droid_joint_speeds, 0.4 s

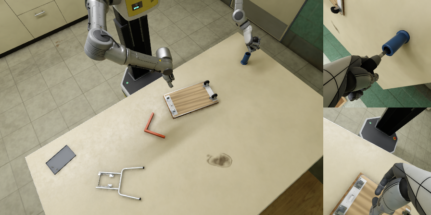R joints 87 47 -106 98 -88 47 82, 569 -116 893, 63 -4 -77, -73 30 -61, 0, tips 18 39 122, 19 62 124, 7 47 80, -11 43 71. L joints 58 82 -104 99 -24 -34 30, 665 532 930, 67 68 -28, -52 71 47, 0, tips 25 -83 120, 26 -82 98, 6 -49 84, -11 -37 74. Torso joints 770. Base. Camera 1123 -508 1894, -41 23 -88, 57 82 -5

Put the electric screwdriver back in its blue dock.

[0.00, 0.00, 0.00, 0.00, 0.00, 0.00, 0.00, 1.00, 0.000, 0.000, 0.000, 0.000, 0.000, 0.000, 0.000, 0.000, 0.000, 0.000, 0.000, 0.000, -0.06, -0.04, 0.03, -0.06, -0.05, 0.00, 0.04, 1.00, 0.000, 0.000, 0.000, 0.000, 0.000, 0.000, 0.000, 0.000, 0.000, 0.000, 0.000, 0.000, 0.000, 0.000, 0.000, 0.000]
